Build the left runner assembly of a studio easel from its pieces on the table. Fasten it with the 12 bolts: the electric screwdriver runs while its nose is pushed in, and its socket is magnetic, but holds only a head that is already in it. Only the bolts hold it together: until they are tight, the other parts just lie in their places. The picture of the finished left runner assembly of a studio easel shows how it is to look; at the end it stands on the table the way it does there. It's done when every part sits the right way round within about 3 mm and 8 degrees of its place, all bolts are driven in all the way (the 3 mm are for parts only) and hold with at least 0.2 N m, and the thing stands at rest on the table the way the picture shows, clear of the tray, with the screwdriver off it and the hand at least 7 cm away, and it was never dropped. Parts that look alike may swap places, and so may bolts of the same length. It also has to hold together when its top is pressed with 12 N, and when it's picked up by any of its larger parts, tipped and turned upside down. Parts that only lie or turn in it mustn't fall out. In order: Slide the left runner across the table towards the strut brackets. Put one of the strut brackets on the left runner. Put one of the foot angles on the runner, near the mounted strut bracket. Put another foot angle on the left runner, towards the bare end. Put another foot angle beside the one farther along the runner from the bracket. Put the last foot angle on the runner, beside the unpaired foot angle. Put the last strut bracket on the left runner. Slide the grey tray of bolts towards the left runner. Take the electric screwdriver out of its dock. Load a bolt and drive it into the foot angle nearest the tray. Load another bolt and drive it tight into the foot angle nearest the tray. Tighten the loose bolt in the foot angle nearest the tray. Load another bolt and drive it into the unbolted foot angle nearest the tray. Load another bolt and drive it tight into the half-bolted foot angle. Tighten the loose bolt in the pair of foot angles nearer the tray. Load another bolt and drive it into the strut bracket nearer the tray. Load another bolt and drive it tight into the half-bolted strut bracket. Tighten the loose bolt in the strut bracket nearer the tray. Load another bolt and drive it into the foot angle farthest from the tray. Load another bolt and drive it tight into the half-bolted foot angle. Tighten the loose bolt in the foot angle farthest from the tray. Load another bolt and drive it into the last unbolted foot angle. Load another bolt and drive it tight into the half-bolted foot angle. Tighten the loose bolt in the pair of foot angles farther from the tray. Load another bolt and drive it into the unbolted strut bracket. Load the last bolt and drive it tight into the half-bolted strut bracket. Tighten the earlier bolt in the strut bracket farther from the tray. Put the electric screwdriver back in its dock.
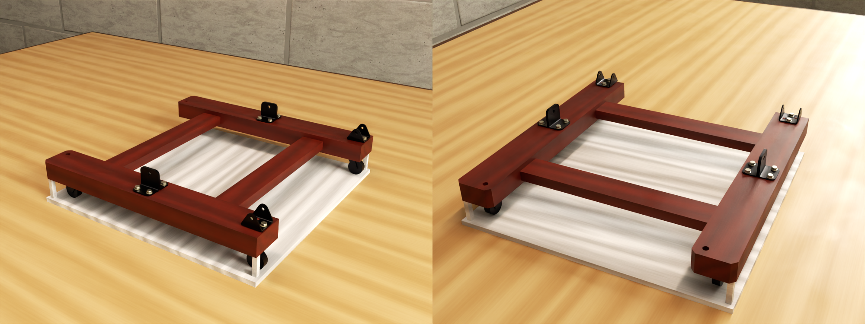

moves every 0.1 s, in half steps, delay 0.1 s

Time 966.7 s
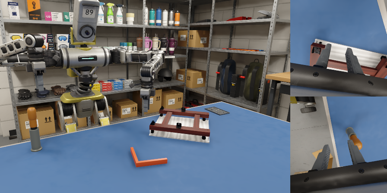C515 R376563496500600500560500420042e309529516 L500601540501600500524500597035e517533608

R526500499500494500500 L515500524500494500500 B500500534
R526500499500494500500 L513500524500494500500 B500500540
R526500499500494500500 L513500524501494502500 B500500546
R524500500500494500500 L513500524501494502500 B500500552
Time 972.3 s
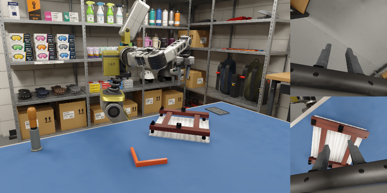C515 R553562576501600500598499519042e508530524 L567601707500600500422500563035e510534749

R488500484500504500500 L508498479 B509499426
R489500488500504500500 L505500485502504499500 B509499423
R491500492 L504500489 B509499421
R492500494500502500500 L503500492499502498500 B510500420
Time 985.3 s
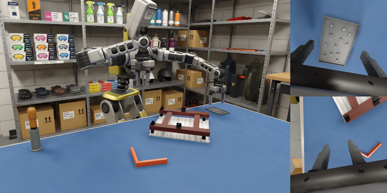C515 R493563522501600500584500446042e424529516 L625616622500600500588500547110e585541679

L504526489501502502500
L505534488
L502536487
L501532492
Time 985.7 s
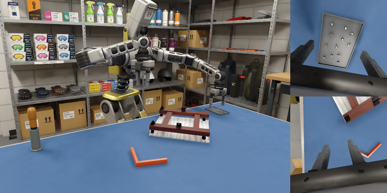C515 R493563522501600500584500446042e424529516 L626621620499600500589501546110e584545674

L499524496
L499518498
L500512500
L503506500
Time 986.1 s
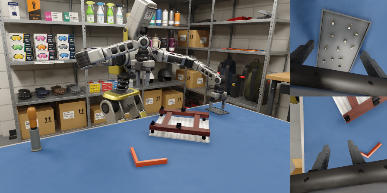C515 R493563522501600500584500446042e424529516 L626627619499600500589500546110e584548672

L502502499
hold
hold
L501500502500500500460
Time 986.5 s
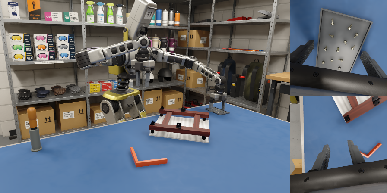C515 R493563522501600500584500446042e424529516 L626628619499600500589500546110e583548671

L501500502500500500460
L500500500500500500460
L500500500500500500490
L500500500500500500490
L500500500500500500490
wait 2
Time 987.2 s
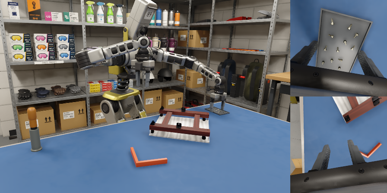C515 R493563522501600500584500446042e424529516 L626628619499600500589500546096e583548671

hold
hold
hold
hold
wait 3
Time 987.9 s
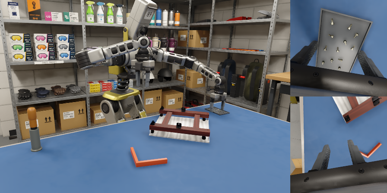C515 R493563522501600500584500446042e424529516 L626628619500600500589500546096e583548671

hold
hold
hold
hold
L498498501
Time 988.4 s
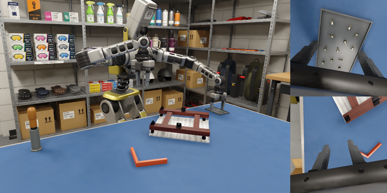C515 R493563522501600500584500446042e424529516 L626628619500600500589500546096e583548671

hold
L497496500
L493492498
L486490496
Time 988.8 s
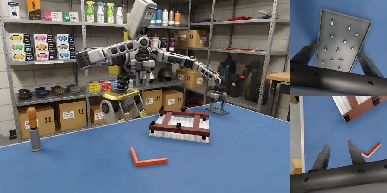C515 R493563522500600500584500446042e424529516 L626628619500600500589500546096e583548672

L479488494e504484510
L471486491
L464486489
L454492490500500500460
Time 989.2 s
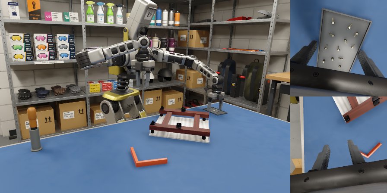C515 R493562522500600500584500446042e424530516 L620626617500600500589500546097e584546674

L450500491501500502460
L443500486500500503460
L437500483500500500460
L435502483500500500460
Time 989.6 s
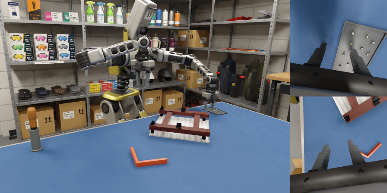C515 R493563522501600500584500446042e424530516 L609625615500600500589500546044e584545677

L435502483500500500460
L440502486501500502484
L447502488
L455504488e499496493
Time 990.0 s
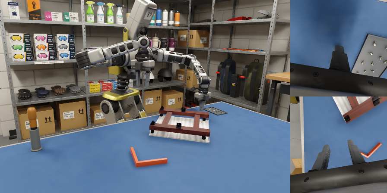C515 R493563522500600500584500446042e424530516 L595626611500600501589500546000e584545677

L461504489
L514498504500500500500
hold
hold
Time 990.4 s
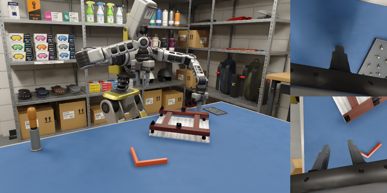C515 R493563522501600500584500446042e424529516 L593626611500600501588499547000e584544676

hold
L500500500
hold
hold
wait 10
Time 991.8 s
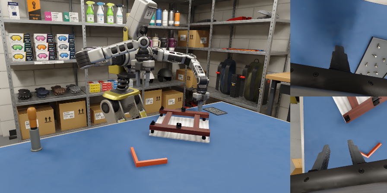C515 R493563522501600500584500446042e424529516 L593626611500600501589500546000e584544677

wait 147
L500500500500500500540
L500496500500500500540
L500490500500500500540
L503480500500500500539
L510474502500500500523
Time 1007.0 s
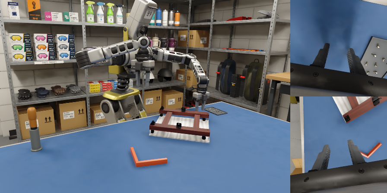C515 R493563522501600500584500446042e424529516 L593625611500600501589500546043e584544677

L528474505
L550480512500500500515
L572486519
L585488521500500500529
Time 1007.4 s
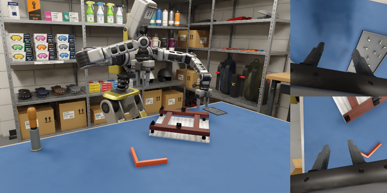C515 R493563522501600500584500446042e424529516 L599619612500600501589500546074e584542679

L584490520
L574492518499500498507
L552496513
L532498509
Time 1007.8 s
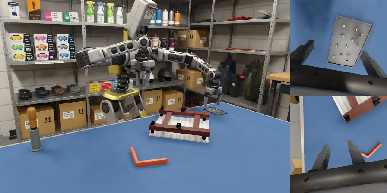C515 R493563522501600500584500446042e424529516 L617617616500600500589500546110e585542677

L515498502
hold
L500500500
hold
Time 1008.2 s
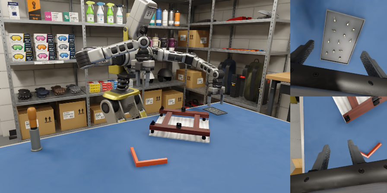C515 R493563522501600500584500446042e424529516 L621617617500600500589500546110e584542676

hold
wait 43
L500506500
L500514500
L500522500
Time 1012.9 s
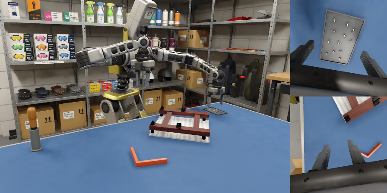C515 R493563522501600500584500446042e424529516 L621618618500600500589500546110e584542676

L503530500e498508489
L503536500
L500536500
L500528500
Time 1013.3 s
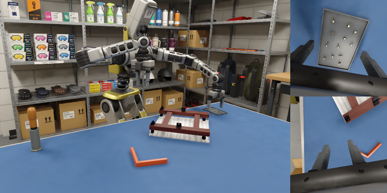C515 R493563522501600500584500446042e423528516 L622625618500600500589500546110e584545674

L501518502500500500500
L500512500
hold
L500502500
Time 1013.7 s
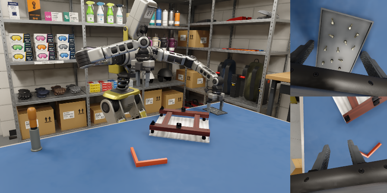C515 R493563522501600500584500446042e423528516 L622628618500600500589500546110e583547673

L500502500500500500460
L500502500500500500460
L500502500501500502460
L500502500500500503490
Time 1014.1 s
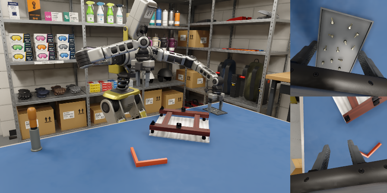C515 R493563522501600500584500446042e423528516 L622628618500600500589500546095e583547673

L500502500498500501490
L500502500500500500490
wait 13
L497502500
L494500500
L490500498
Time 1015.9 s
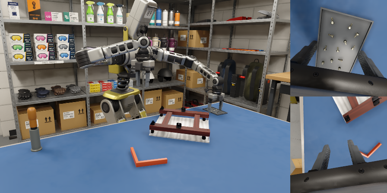C515 R493563522500600500584500446042e423528516 L622628618500600500589500546096e583547673

L482500497
L473500494
L467500492
L462500490
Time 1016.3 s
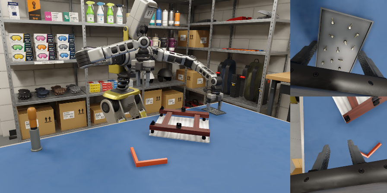C515 R493563522500600500584500446042e423528516 L619628617500600500588500547096e583547674

L455500488500502503500
L450500485
L446498484e502490506
L445498482
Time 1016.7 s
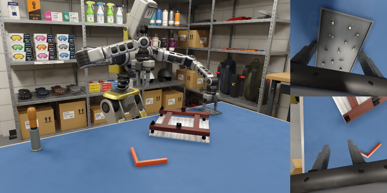C515 R493563522500600500584500446042e423528516 L611628616500600500589500546096e584547677

L446498484
L446498484
L449498484
L450498482
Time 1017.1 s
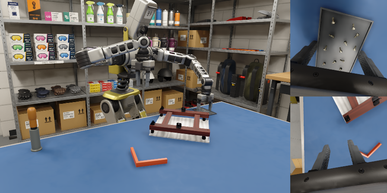C515 R493562522500600500584500446042e424529516 L601628613501600500588499547096e584546677

L457498484
L466498485
L465498488
L471496491
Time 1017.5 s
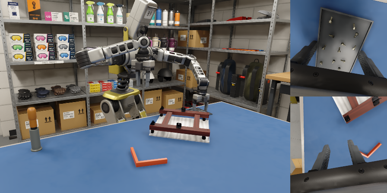C515 R493563522500600500584500446042e424529516 L593628611500600500588500547096e584546677

L476496491
L483498493
L488498495
hold
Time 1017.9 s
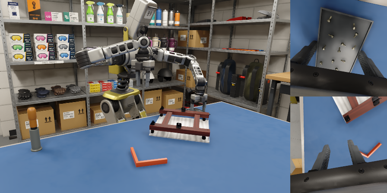C515 R493563522500600500584500446042e424529516 L589628610500600500589500546096e584546676

L495498497498500501514
hold
hold
L502498499500500500500
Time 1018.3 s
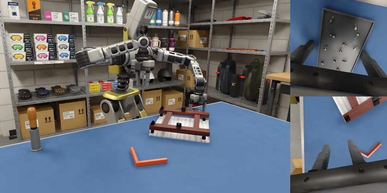C515 R493563522501600500584500446042e424529516 L588628609499600500589501546110e584546676

hold
hold
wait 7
L501492502
L501482502
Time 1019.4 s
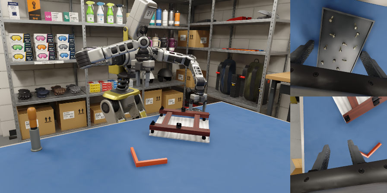C515 R493563522501600500584500446042e424529516 L589628609499600500589501546110e584546676

L500468500
L500456500e504474507
L503442500
L501436502
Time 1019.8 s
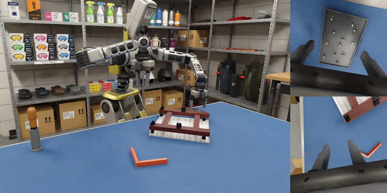C515 R493563522501600500584500446042e424529516 L589620610500600500589500546110e584543678

L500442500
L499452498
L499466498
L498480501
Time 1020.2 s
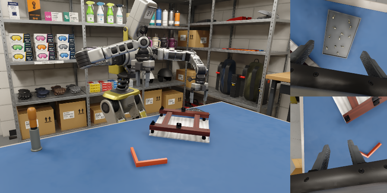C515 R493563522501600500584500446042e424529516 L589608610499600500589500546110e585537680

L500490500
hold
hold
hold
hold
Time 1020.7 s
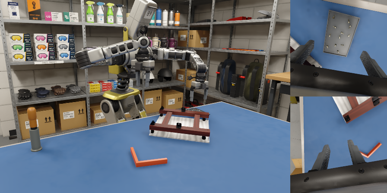C515 R493563522501600500584500446042e424529516 L589606609499600500589501546110e585536680

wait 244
R493500498
R483500493500500500504
R465502488
R446504481
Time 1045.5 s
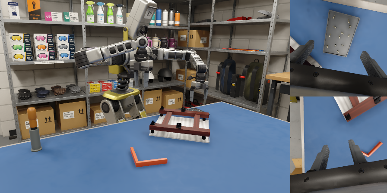C515 R490563521501600500584500446046e422529517 L589606610499600500589501546110e585536680

R428504472
R417504469
R411504468
R410504467500500500503
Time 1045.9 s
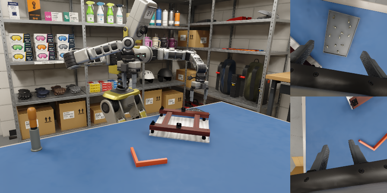C515 R474564515501600500584499446046e407530523 L589606609499600500589501546110e585536680

R410504467
R412504466
R410506464e449510548
R407506464500500503504 Le502494499
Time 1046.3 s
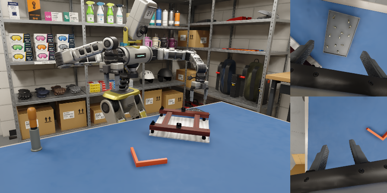C515 R454564507501600500584499446049e391531534 L589606610499600500589501546110e585536680

R407504467e457500548
R409502468e458474552 Le500496500
R410506470e464460553
R411510468500500500503
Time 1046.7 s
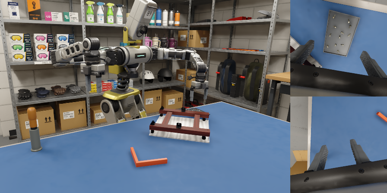C515 R433566500500600500584500446053e382531545 L589606610499600500589501546110e585535680

R411506468 L500500500
R410506467
R410508467
R410508467498500501504
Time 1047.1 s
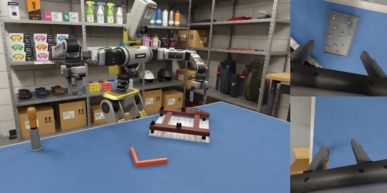C515 R413567493501600500584499446056e377527553 L589606610499600500589501546110e585536680

R410506467
R412504466
R412504466
R412506466498500501503
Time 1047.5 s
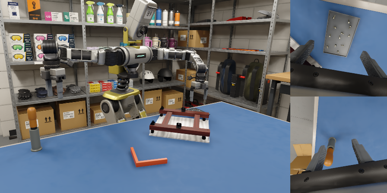C515 R393568486501600500584499446060e376526555 L589606610499600500589501546110e585536680

R417506469
R428504472e513506475
R445502476
R463500482
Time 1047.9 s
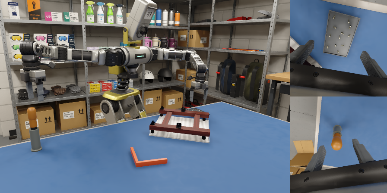C515 R375570479501600500584499446063e378526551 L589606610499600500589501546110e585536680

R481500490
hold
hold
hold
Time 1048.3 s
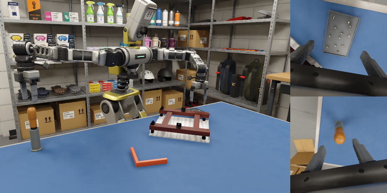C515 R371570478500600499584499446063e380526549 L589606610499600500589501546110e585536680

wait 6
R499500498
hold
hold
hold
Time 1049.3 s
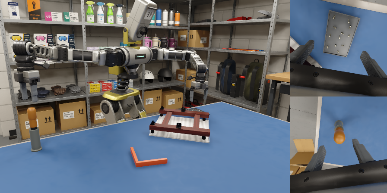C515 R371570477500600499584499446063e380526549 L589606610499600500589501546110e585536680

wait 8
R500502500
R502508499
R502518499
R500530497
R500540497
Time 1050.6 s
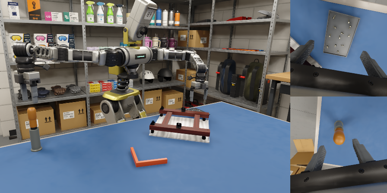C515 R372572477500600499584500446063e380526549 L589606610499600500589501546110e585536680

R500546497501500502500
R502550499
R503552500
R500552500
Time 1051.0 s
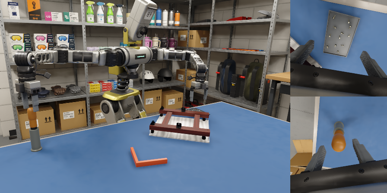C515 R372582477499600500584501446063e380528548 L589606610499600500589501546110e585536680

R500552500
R500548500
R499542498
R499532498e502514496
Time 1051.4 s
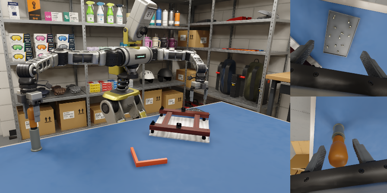C515 R372593477499600500584501446063e380530548 L589606610499600500589501546110e585536680

R500522500
R498514501
R498510501
hold
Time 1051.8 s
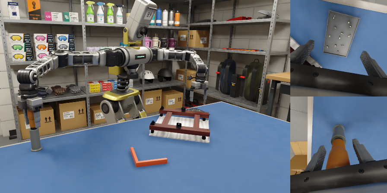C515 R372599477499600500584500446063e380532548 L589606610499600500589501546110e585536680

hold
R500502500500500500460
R500502500500500500460
R500502500500500500460
